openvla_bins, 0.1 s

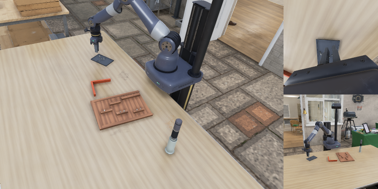R -340 -337 1530, -8 73 68, 18 -66 73, 13. Base. Camera 1641, 8 -73 -68

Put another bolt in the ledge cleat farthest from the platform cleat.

130 128 132 125 149 148 30 128 128 128
